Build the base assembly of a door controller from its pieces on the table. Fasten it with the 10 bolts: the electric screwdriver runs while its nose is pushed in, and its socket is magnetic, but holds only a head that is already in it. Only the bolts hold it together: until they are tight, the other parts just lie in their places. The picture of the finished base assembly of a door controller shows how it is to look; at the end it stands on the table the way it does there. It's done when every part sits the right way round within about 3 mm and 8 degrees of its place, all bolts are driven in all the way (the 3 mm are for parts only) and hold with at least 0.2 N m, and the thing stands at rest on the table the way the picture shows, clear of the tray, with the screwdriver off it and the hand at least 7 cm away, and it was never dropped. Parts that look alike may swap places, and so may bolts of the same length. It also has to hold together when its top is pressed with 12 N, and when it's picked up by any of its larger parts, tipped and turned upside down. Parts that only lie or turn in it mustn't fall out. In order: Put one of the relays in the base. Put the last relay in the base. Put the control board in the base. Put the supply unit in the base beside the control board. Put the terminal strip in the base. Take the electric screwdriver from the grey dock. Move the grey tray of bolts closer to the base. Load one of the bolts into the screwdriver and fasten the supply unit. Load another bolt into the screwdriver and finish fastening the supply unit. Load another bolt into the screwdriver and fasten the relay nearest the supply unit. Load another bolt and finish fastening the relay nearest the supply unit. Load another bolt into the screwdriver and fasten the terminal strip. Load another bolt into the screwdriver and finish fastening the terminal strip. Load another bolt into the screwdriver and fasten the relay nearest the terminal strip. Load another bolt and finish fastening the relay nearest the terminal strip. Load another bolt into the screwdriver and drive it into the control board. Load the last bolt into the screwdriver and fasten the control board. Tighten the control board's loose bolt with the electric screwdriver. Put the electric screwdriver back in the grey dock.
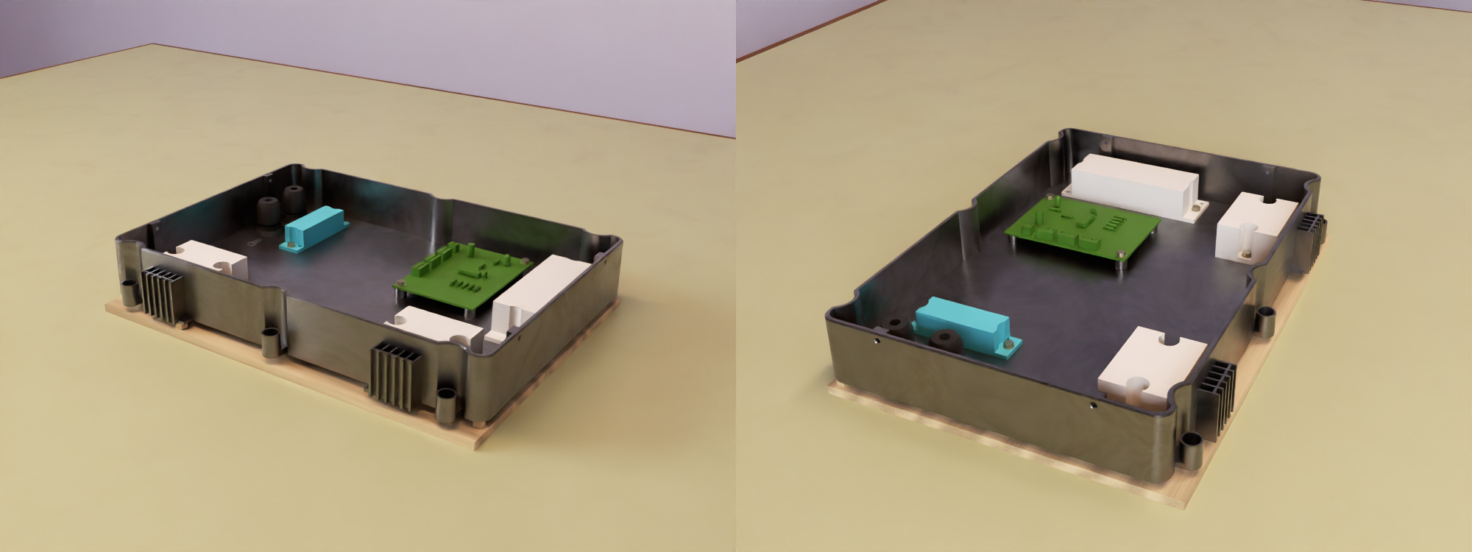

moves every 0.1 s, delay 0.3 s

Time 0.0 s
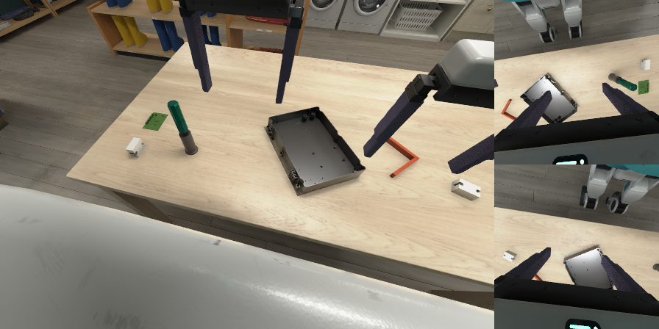C557 R571566294500600499403500524128e624531252 L497555325500600500403500524128e426503312

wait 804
L500500500500500500460
R502502499500501500500 L497500499500498500460
R505505497500503500500e505497492 L494500498500496500460
R510509495500507500500e509495484 L488500497500492499460e487500497
R515514493500510500500e511495478 L483500496500488499460
R519517492500511500500e512498474 L478499494499485499463
R522518491500513500500 L476498493499483499500
R523520489500514500500 L474500491499482499500
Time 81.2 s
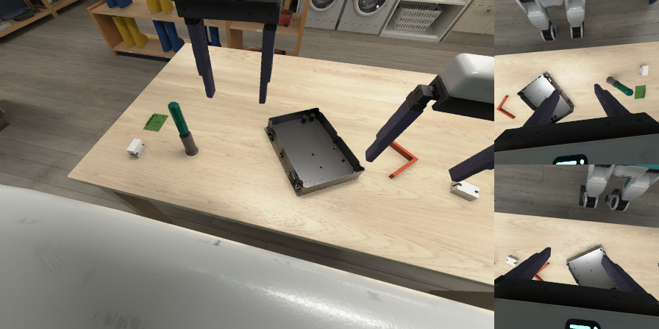C557 R575571292500600499406500533128e627529245 L492555324500600500401500512078e420504311

R522521489500514500500 L474500492499482499500
R521519490500513500500 L474500492499482500500
R518515492500511500500 L473501492499483500500
R513511494500508500500 L473501492499483499500
R508508497500505500500 L473500492498482499500
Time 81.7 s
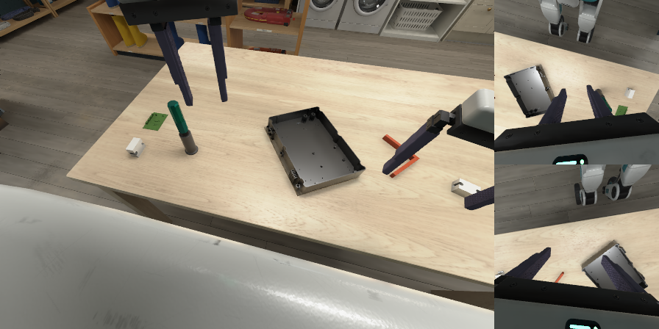C557 R587581287500600499417500556128e633532230 L478555319503600499402503478051e405505305

R504504499 L473499492498482500500
L474499492499482500500e477503482
L474501494499482499500
L475503497498482499500
L477507501498482500500
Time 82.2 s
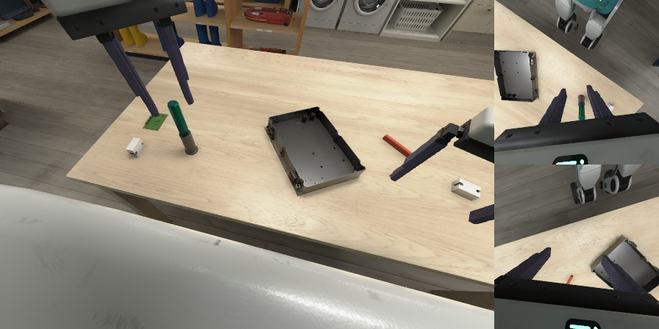C557 R591585285499600500422500563128e634533225 L464555314505600499415504447051e391508296

L479511505498483500500
L481515507498483499500
L482518509498482499500
L482518510499482500500
L482518511499482500500
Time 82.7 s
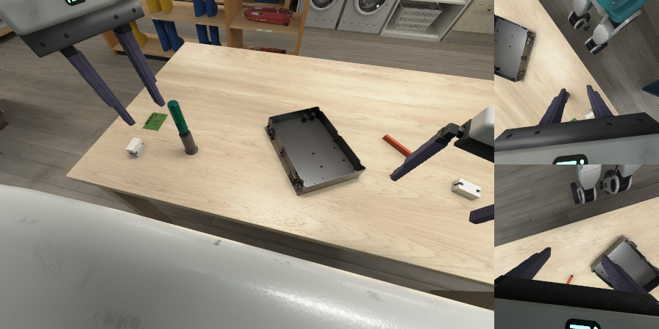C557 R591585285499600500422500563128e634533225 L451560315508600497438503421051e381515288

L482518511498482500500
L482518512498482499500
L482518512499482499500
L482519511499482500500
L482518511498483500500
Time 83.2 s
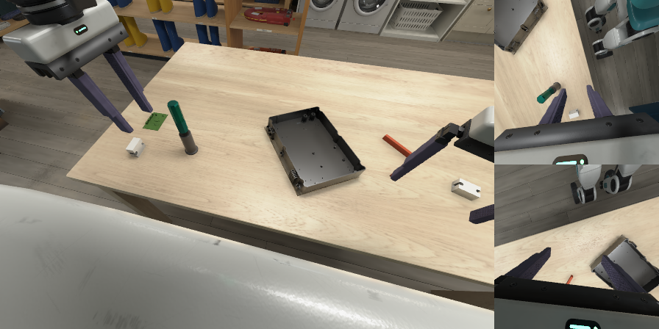C557 R591585285499600500422500563128e634533225 L442570321510599497469500405051e375521282

L482517511498483499500
L482517511498482499500
L482517511498482500500
L482517511498482500500
L482518512498482499500
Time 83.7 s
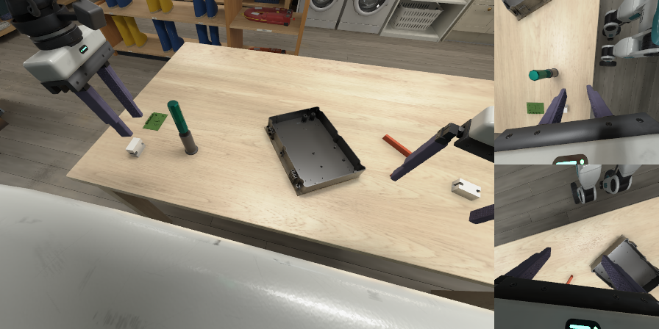C557 R591585285499600500422500563128e634533225 L432580327512599497503496400051e372526277

L483518512498483499500
L483518511498483500500
L483518511498482500500
L483518511498482500500
L482517512497482500500
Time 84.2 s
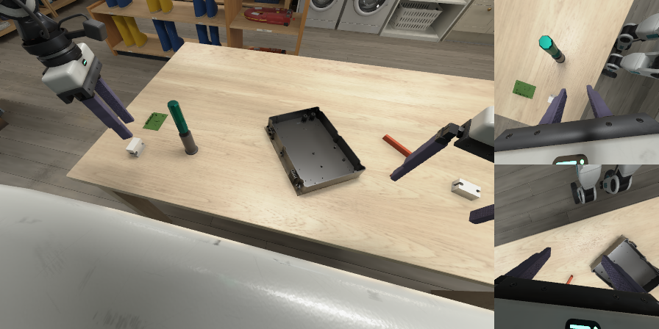C557 R591585285499600500422500563128e634533225 L423589334515599496536491407051e370529275

L482517512497482499500
L483518511497483499500
L483518511498483500500e501498502
L483518511498482500500
L482517511497482500500
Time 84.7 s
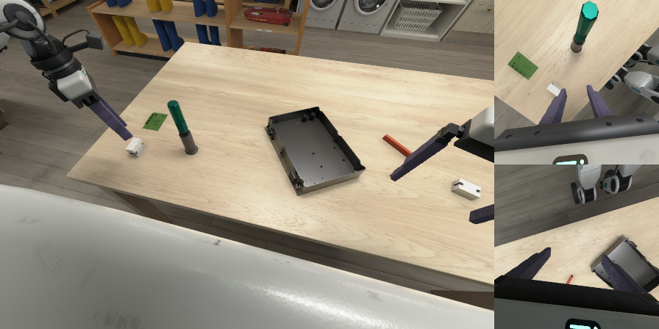C557 R591585285499600500422500563128e634533225 L413599340517598496565485426051e370530275

L482518510497483500500
L483518511497483500500
L482518511497482500500
L482517511497482500500
L484515511497484500500
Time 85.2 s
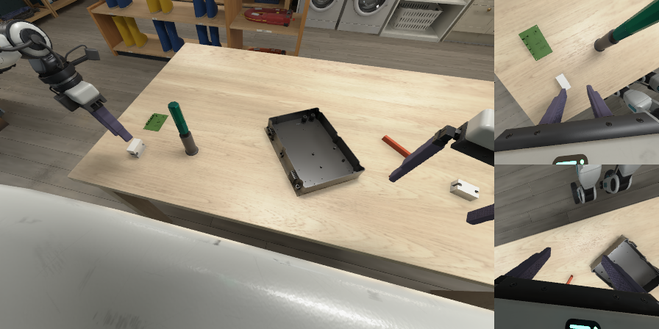C557 R591586285499600500422500563128e634533225 L404610346519598496586481452051e372532278

L486514510498487500500
L490510507499491500500
L494506504499494500500
L498503502500497500500
hold
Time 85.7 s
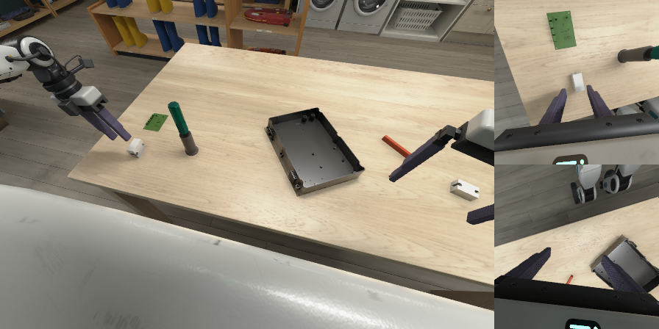C557 R591586285499600500422500563128e634533225 L396618352521598496595478479051e374533282

hold
hold
hold
hold
hold
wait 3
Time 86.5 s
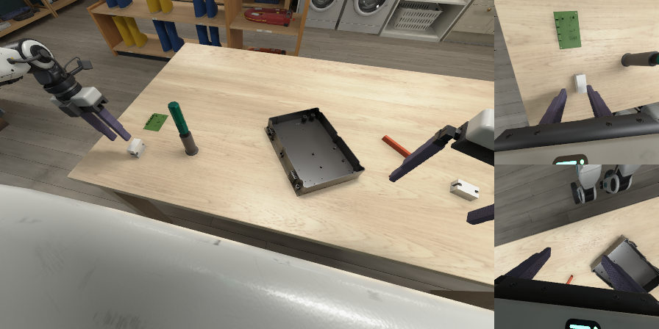C557 R591586285499600500422500563128e634533225 L395619353521598496596478481051e375533283

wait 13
L500500500500500501500
L502502500500500502500
L505504500501500504500
L508507500502500508500
L510510500502500510484
L510513500502500510500
L509515500501500509500
L505515500501500506500
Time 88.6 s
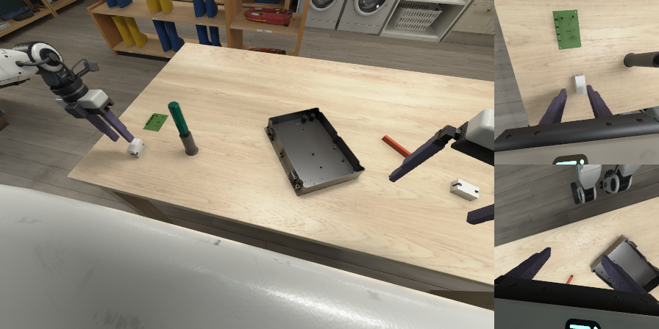C557 R591586285499600500422500563128e634533225 L398622352512599498597488481051e375533283

L502514501
L501513500
L500512500500500500500
L500508500
L500505500
